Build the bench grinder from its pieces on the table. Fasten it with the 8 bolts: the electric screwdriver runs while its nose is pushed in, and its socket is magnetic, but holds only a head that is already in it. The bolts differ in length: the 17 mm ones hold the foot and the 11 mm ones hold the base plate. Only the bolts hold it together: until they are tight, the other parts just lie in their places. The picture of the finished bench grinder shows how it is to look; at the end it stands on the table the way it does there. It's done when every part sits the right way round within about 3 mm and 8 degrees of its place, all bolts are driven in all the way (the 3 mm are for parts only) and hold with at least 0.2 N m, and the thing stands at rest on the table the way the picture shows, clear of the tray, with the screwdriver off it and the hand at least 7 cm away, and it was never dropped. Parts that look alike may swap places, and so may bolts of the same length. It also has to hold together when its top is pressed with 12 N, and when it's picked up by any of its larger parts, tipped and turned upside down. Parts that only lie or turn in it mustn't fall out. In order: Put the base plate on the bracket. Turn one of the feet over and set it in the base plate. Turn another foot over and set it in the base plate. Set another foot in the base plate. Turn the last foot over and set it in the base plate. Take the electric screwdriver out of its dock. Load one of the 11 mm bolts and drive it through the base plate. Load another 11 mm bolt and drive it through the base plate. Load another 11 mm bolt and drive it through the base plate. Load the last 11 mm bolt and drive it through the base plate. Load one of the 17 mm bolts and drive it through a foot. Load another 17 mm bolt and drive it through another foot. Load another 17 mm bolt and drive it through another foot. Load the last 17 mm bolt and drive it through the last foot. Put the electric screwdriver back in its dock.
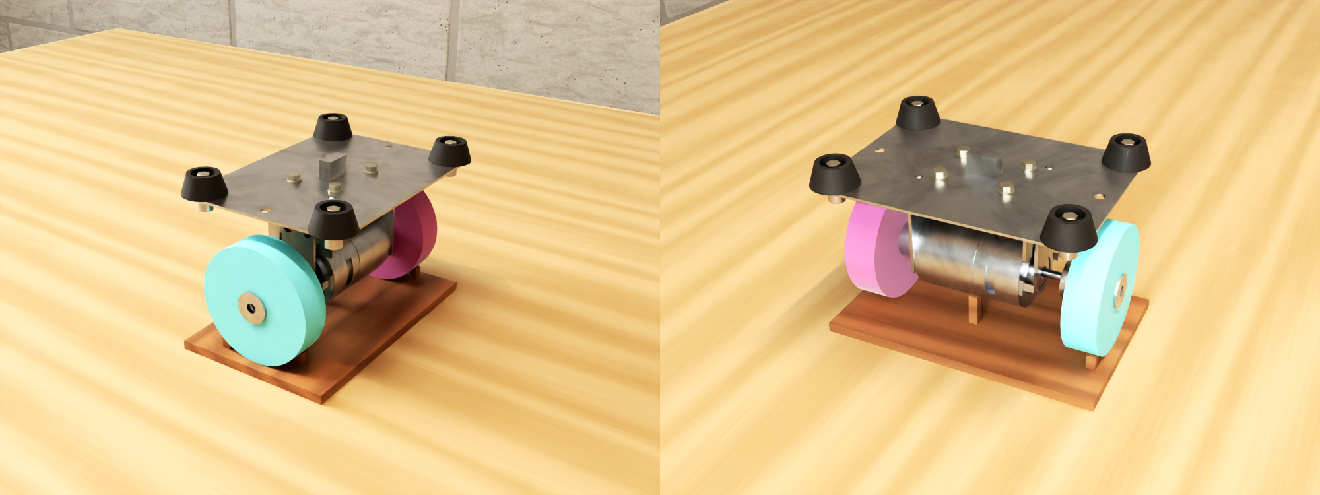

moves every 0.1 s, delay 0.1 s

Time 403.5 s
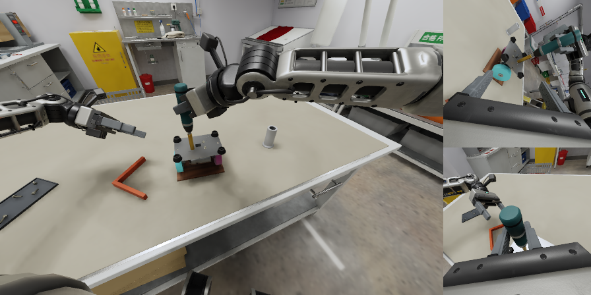C542 R480547340428549549557500582030e585518285 L444569342593536496525428435098e380535274 E513542

L477507495470480503500
R500506500 L476508494470480503495
L475509492470479503500e495509478
L474509492470479503497
L474508493470478502500
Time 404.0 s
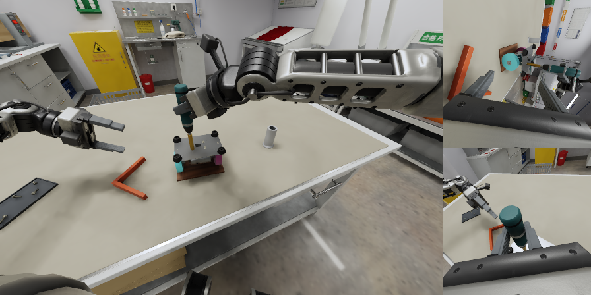C542 R480547340428549549557500582030e585518285 L431573339590543509544410495093e377537263 E513542

L474509493471478502500
L474510492471478503500e499504483
R500505501 L474510492472477503495
R500506501 L474510492472476502500
L473511491472476502497
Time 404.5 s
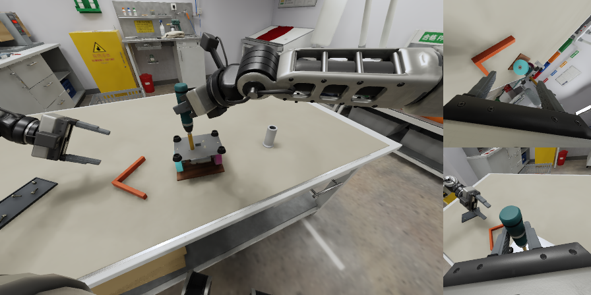C542 R480547340428549549557500582030e586518285 L417577335581556518537427558085e375539253 E513542

L472510491473475503500
L473510491474475504497
R499506501 L474510491475474504500e500499490
L474510491476473503497
L473509491477472503500
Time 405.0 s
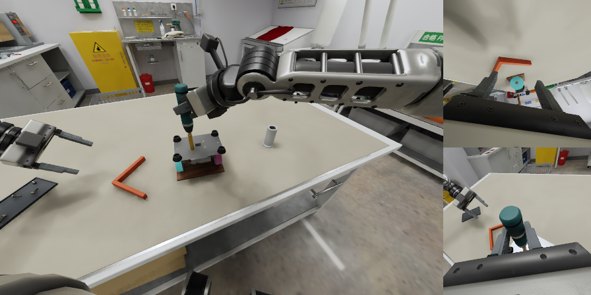C542 R480548340428549549556500583030e585518285 L402583330567571522504467594079e375538247 E513542

R499505500 L472509491477472504497
L472510492478471505500
R500506500 L472510493479471505497
L473510492480470506500e500496500
L473510492481470506497
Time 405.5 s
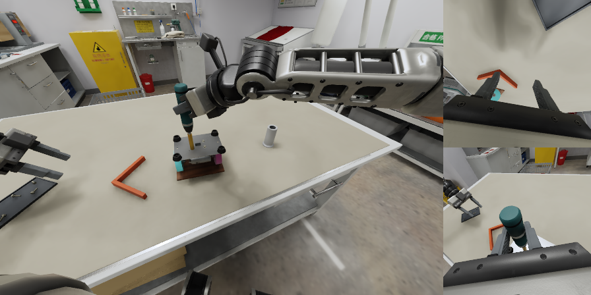C542 R480548340428549549557500582030e585518285 L387587326548585521454505589070e375534244 E513542

L473510492482469507500
L473510494483468507496
L474511495485468508500
L474511495486468509497e500499506
L474511495487467510500
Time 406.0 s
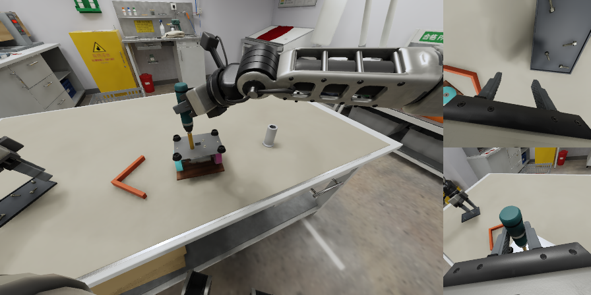C542 R480547340428549549557500582030e585518285 L373592323526596513412518545063e375530246 E513542

L477510496489470509500
L486506498494482506500e500493506
L495502499498494502500e500489504
Le501486503
L500501500500500500500e501487503
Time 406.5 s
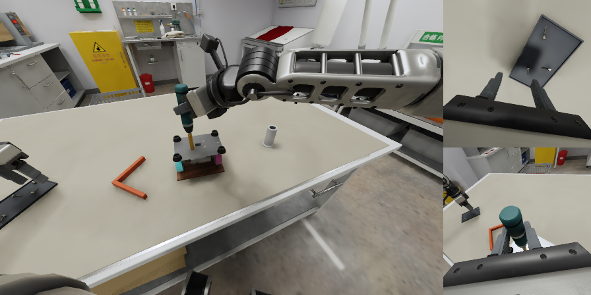C542 R480548340428549549557500582030e585519285 L364597321510599506401510504060e375529249 E513542

Le502488503
Le502487504
Le502487504
Le502486505
Le503486506
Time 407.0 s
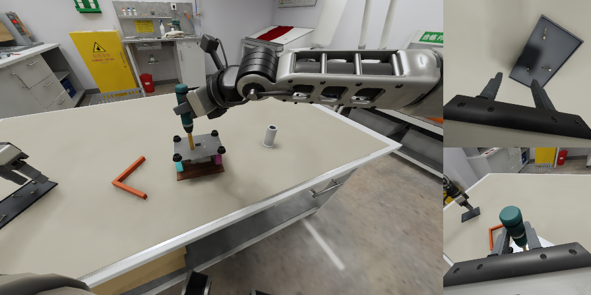C542 R480548340428549549557500582030e585519285 L364597321510599506401509504060e376522251 E513542

Le503487506
Le504486507
Le504485507
Le505486508
Le506485509
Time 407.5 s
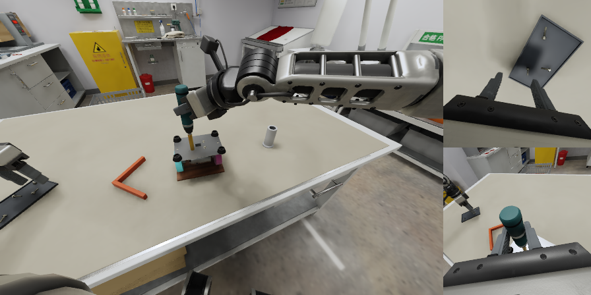C542 R480548340428549549557500582030e585519285 L364597321510599506401509504060e378515254 E513542

Le506486510
Le506485510
Le507486511
Le508486512
Le508487513
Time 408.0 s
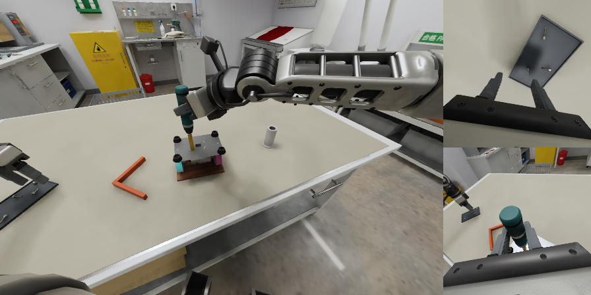C542 R480549340428549549557500582030e585519285 L364597321510599506401509504060e381507260 E513542

Le509487513
Le509488514
Le510489514
Le510490514
Le510491515
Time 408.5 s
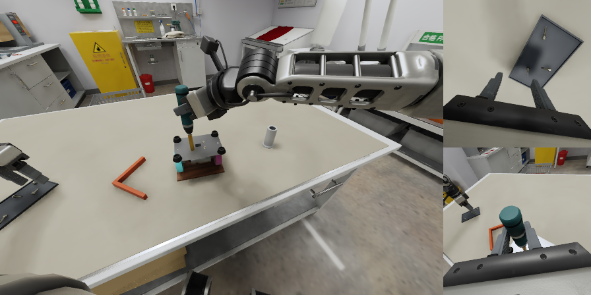C542 R480548340428549549557500582030e585519285 L364597321510599506401509504060e386500267 E513542

Le510491515
Le510493515
Le511494515
L500501500500499500497e511495516
L494503499498492503507
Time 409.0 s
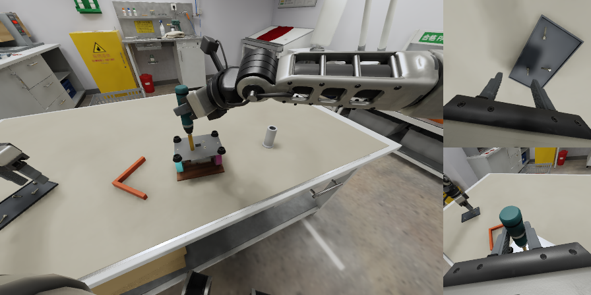C542 R480548340428549549557500582030e585519285 L363597321510599506401509504060e392496275 E513542

L486505498495482506500
L485505498495481506500
L490504499496487505500
L495502500498493503500
L498501501499498501503
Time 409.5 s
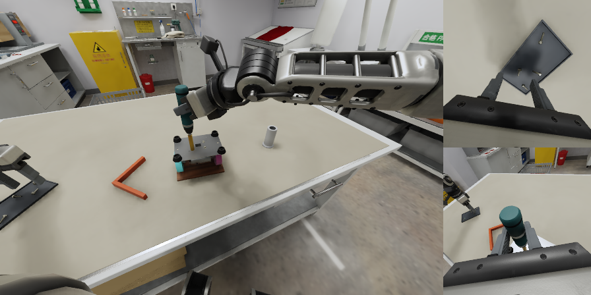C542 R480548340428549549557500582030e586519285 L358599320501600501402501481057e397496283 E513542

L499500500500500500500
L500501500500500500496
L500501500
hold
hold
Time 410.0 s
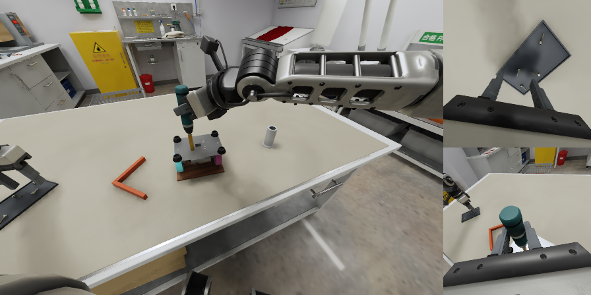C542 R480548340428549549557500582030e585519285 L358599320500600500402500478056e398496284 E513542

hold
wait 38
L500501500500500500477
R500504500 L500505500
R500503500 L500510500500501500475
R499502501 L500514500
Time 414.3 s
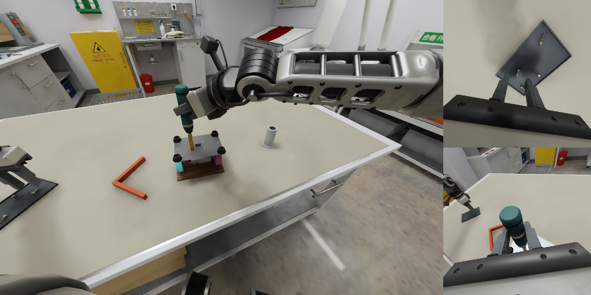C542 R480548340428549549557500582030e585519285 L358600320500600500402500478033e397497284 E513542

R499499501 L500516499500501500500
R500497500 L500513499500501500500
R500494500 L500509500
R501488500 L500504500
R500482499 L500502500500500500497
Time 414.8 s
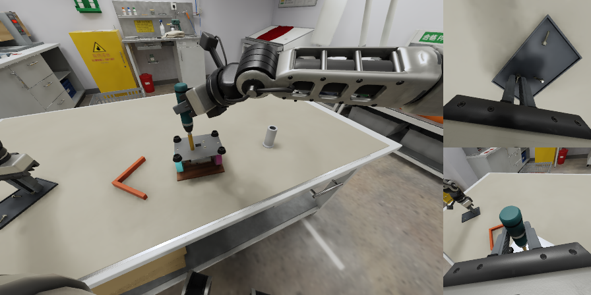C542 R480547340429550549557500582030e585518284 L358607320500600500402500480010e395501284 E513542

R500484499 L500502500500500500504
R500485500 L500502500500500500490
R500487501
R500489501
hold
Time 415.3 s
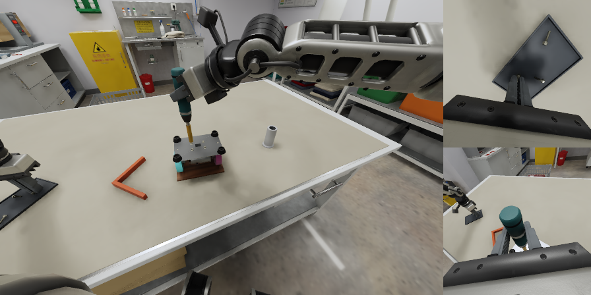C542 R480539340429550549557500582030e585514284 L358607320500600500402500480003e395501285 E513542

R500498500
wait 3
L500501500
L500499500
L500494500
L500485500
L500480500
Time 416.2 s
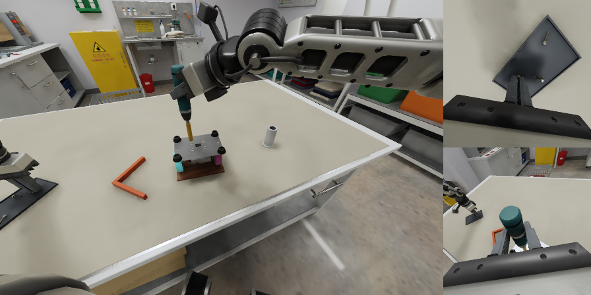C542 R480538340429550549557500582030e585514284 L358605320500600500402500480003e396500285 E513542

L500481500
L500487500
L500494499
hold
hold
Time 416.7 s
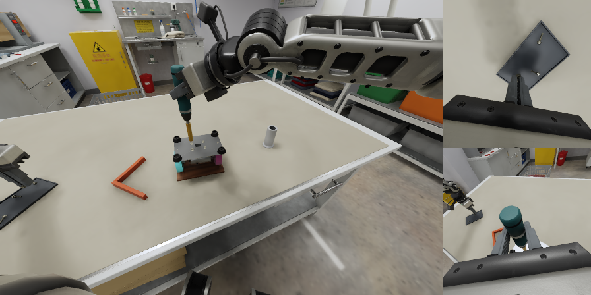C542 R480538340429550549557500582030e585514284 L358598320500600500402500480003e398496283 E513542

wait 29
R499499501 L500499500500501499500
R495497503 L502498501501504498500
R489493507 L506497502502509497500
R481487512 L512495504504516494500
R474483516 L516493506506522492500
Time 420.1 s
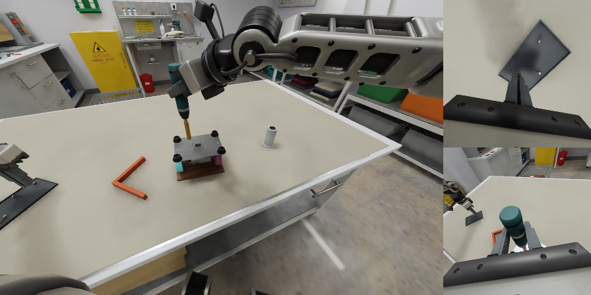C542 R478537342429550549557500582030e582514285 L359598320502600501401502487003e397495281 E513542

R471482518 L520491506508528490500
R473483518 L523489507509532489500
R480487515 L524489508511533490500
R487491510 L524489509513532490500
R495495505 L525490509514531491500
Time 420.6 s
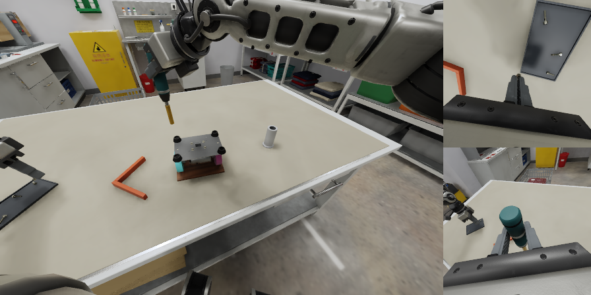C542 R464529351429550549557500582030e565513289 L370593324523597509410517539003e390496271 E513542

L525490509515531492500
L526489509517531492500
L525489510518531492500
L524491511519530493500
R500500500 L524492512520529494500
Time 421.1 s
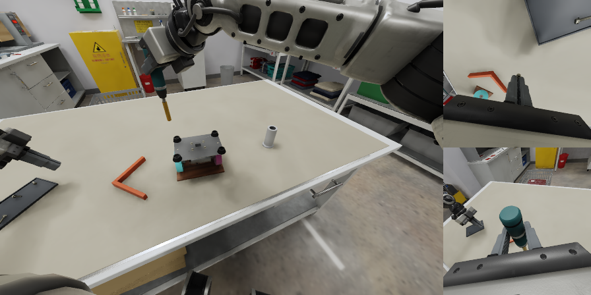C542 R463528353429550549557500582030e563513289 L384587328546587516450510586003e384503262 E513542

L525491511521528494500
L525491511522528494500
L525492511524527495500
L525492512525526495500
L526492511525526495500
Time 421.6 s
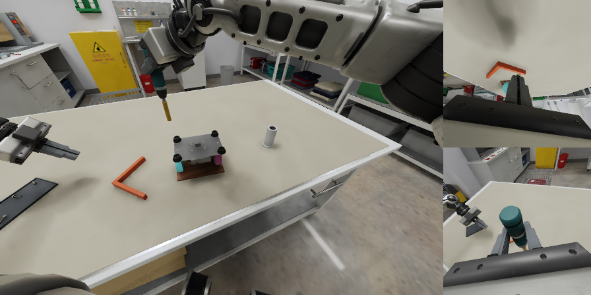C542 R463528353429550549557500582030e563513289 L397583334565574519499476597003e379513260 E513542

L525493511525525496500
L525493510526524496500
L525492510527523496500
L525493510528523495500
L525495509529522495500
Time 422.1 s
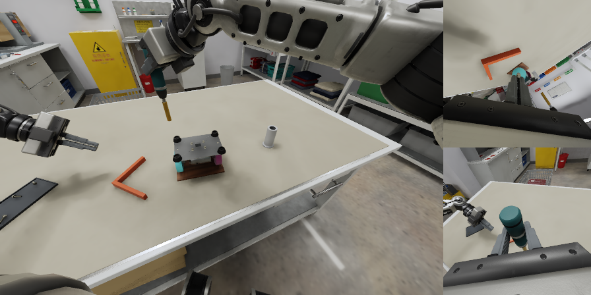C542 R463528353429550549557500582030e563513289 L411579339580558517534434566003e377524262 E513542

L525495509529521496500
L525494509529520496500
L525494509530520496500
L525494510530519495500
L524494510530518495500
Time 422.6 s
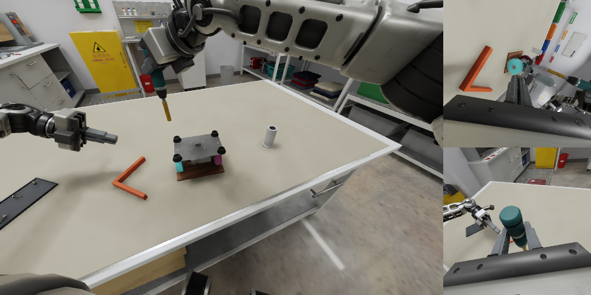C542 R463528353429550549557500582030e563513289 L425576344590542510542409507003e378534268 E513542

L523494509531518495500
L523495508531518495500
L523496507532517494500
L523497507532516494500
L523497506532516493500
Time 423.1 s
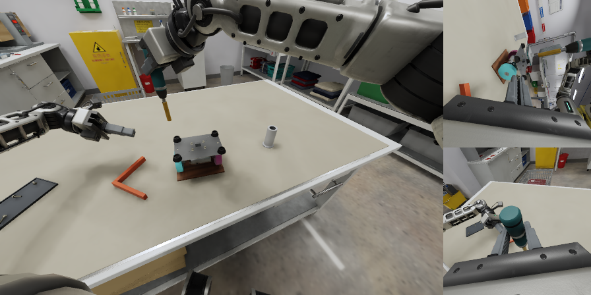C542 R463528353429550549557500582030e563513289 L437573348596529499523420445003e383547277 E513542

L523496506531516493500
L523497506531515493500
L523497506532514492500
L523498505531514492500
L522498504527512493500
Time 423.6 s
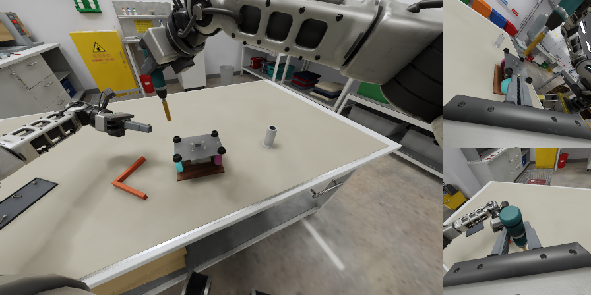C542 R463528353429550549557500582030e563513289 L450571351597519485492464407003e392557287 E513542

L522498502522509495500
L522497500514506496500
L521497498508504498500
L518498497
L515498496501500500500
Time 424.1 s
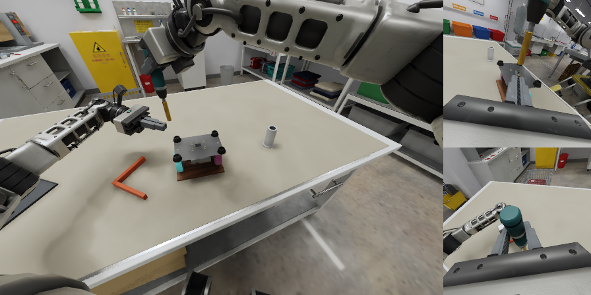C542 R463528353429550549557500582030e563513289 L462570351596516475475499403003e399562293 E513542

L509498497
L504498499
L501498500
L501499500
hold
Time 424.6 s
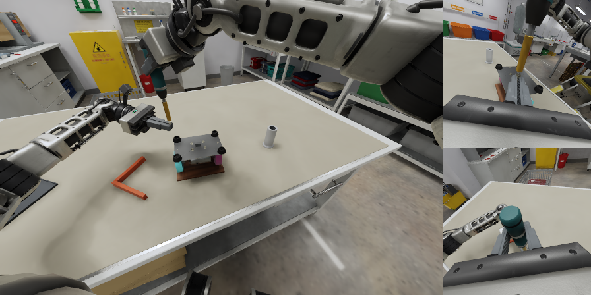C542 R463528353429550549557500582030e563513289 L466569350596516476475500403003e399563293 E513542

hold
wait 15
L500499500
L500498500
L500497500
L500497501
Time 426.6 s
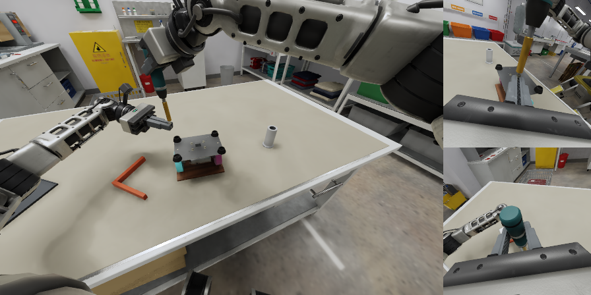C542 R463528353429550549557500582030e563513289 L466569350596516476475500403003e399563293 E513542

L500496501
L500497500
L500497499
L500497500
L500497500
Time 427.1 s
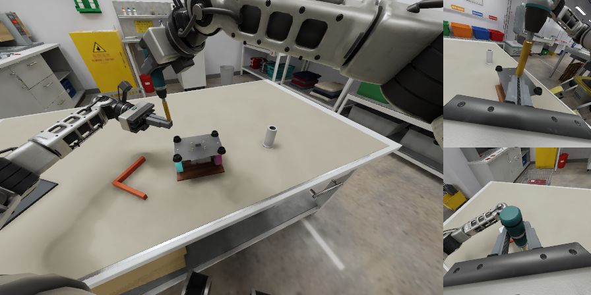C542 R463528352429550549557500582030e563513289 L466567350596516476475500403003e399562293 E513542

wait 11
L501499500
hold
L502499499
hold
L501501500
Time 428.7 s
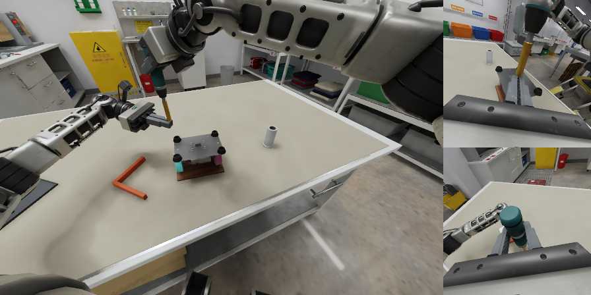C542 R463528352429550549557500582030e563513289 L467566350596516475475500403003e399562293 E513542

hold
hold
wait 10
L500498500
L500497500
L500496500
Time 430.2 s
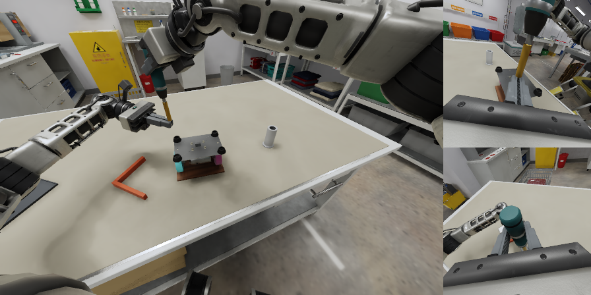C542 R463528352429550549557500582030e563513289 L467566350596516475475500403003e399562293 E513542

L501496500
L501496500
L501496500
hold
hold
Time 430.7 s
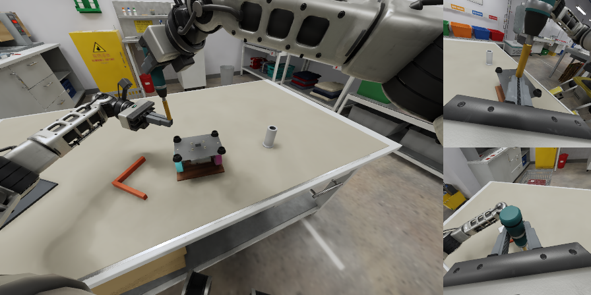C542 R463527352429550549557500582030e563513289 L467566350596517475475500403003e399562293 E513542

hold
hold
L500498500500500499500
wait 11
L501499499500500500515
L501500499500500500506
L501502500500500499516
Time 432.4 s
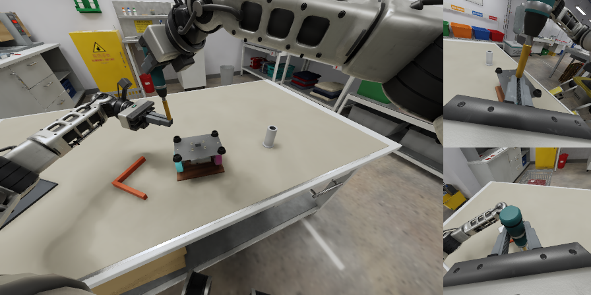C542 R463527352429550549557500582030e563513289 L467565350596516475475500403017e399562293 E513542

L499505500
L498505500500500500518
L496502500
R501500498 L494501499500500501531
R502501495 L493500496500500502500
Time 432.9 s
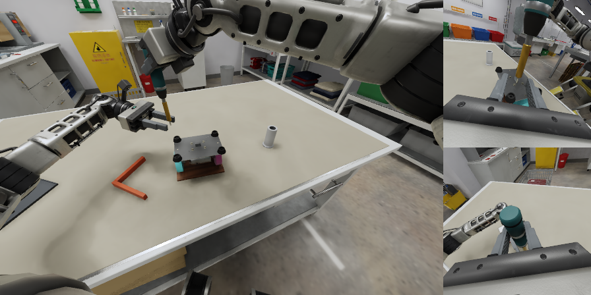C542 R463528352429550549557500582030e563513289 L466566350596516475475501403053e399562293 E513542

R504502488 L494500489500500503516e488492491
R507503481 L497500481501500505500
R509504475e519488494 L499500476502500506512
R509504472 L501500474502500507500
R510506472 L501500474501500507510
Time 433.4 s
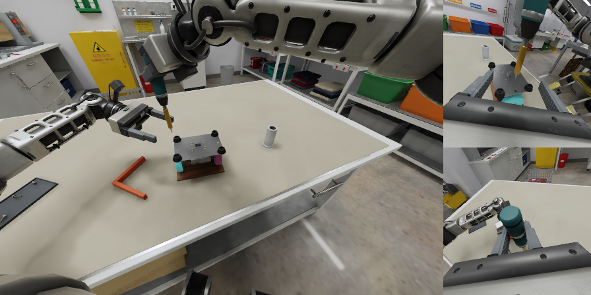C542 R466530343429550549557500582030e569510287 L464566342594524476475501403096e392558287 E513542

R510507472 L501500475501500507500
R509508475 L501500479501501505504
R507511481 L501500484501501504500
R504514489 L500501491
R501515496
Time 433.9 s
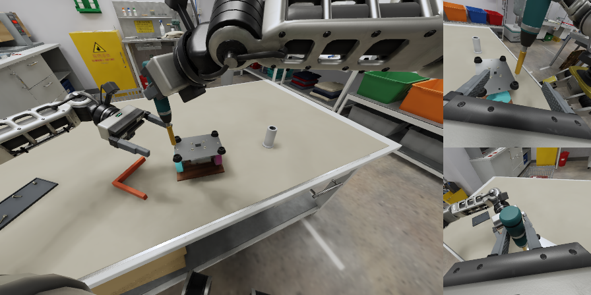C542 R470535331429550549557500582030e578507284 L464567331591534476475500403110e384550279 E513542

R500512499
R499507500
R500503500
R500501499
hold
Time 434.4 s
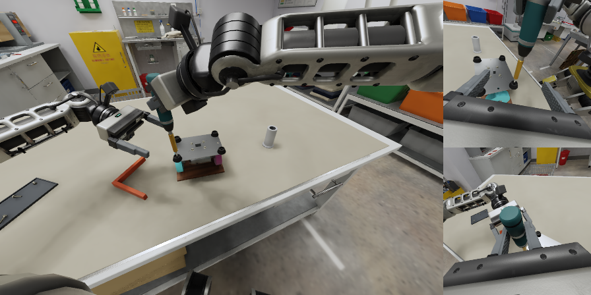C542 R470539330429550549557500582030e579510284 L464567331591534476475500403110e384549278 E513542

hold
hold
hold
hold
R500500500
hold
hold
hold
hold
R500499500
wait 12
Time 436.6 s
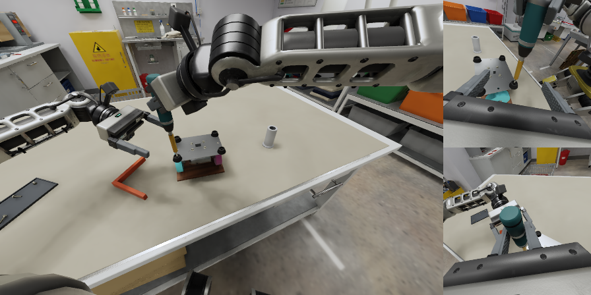C542 R470540330429550549557500582030e579510285 L464567331591534476475500403110e384549278 E513542

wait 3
R500500500
R499501500
R498502500
R499502500
R500502500
R501502500
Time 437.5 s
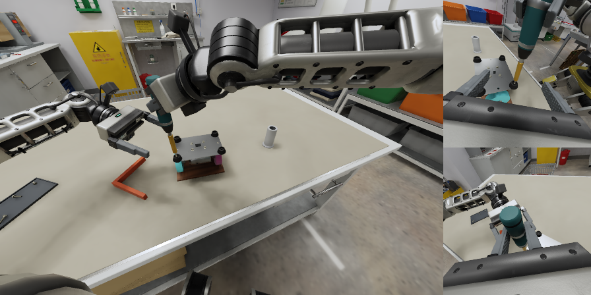C542 R469541330429550549557500582030e578510285 L464567331591534476475500403110e384549278 E513542

R500502500e500498499
R500502500
R500501499
hold
hold
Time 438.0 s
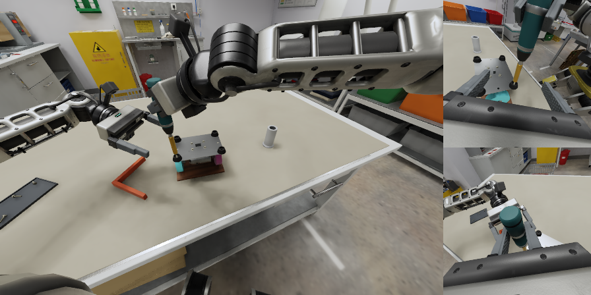C542 R469542330429550549557500582030e578510285 L464567331591534476475500403110e384549278 E513542

hold
hold
hold
hold
hold
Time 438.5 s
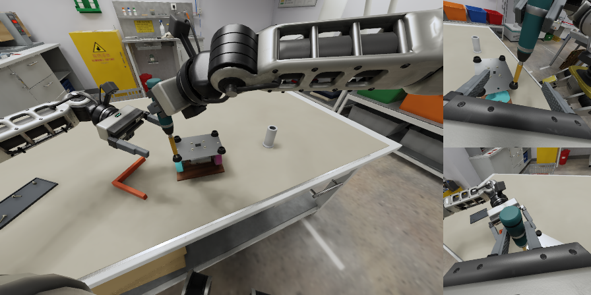C542 R469542330429550549557500582030e578510285 L464567331591534476475500403110e384549278 E513542

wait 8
R501501500
R501502500
R501503500
R500503499
R500502499
R500502500
